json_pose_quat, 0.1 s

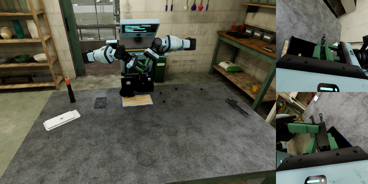R 517 -10 1079, 2 79 -61, 83 -35 -42, 37. L 526 19 1104, 62 -48 -62, -1 -80 60, 12. Base. Camera 1641 -177 1593, -84 10 -54, 12 99 0
{"right": {"position": [0.517, -0.010, 1.079], "rotation": [0.383, -0.793, -0.422, -0.217], "gripper": 0.037}, "left": {"position": [0.526, 0.019, 1.104], "rotation": [0.303, 0.894, 0.101, 0.315], "gripper": 0.012}, "base": [0.000, 0.000, 0.000]}

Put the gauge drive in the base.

{"right": {"gripper": 0.000}, "left": {"rotation": [0.304, 0.893, 0.101, 0.316], "gripper": 0.027}}
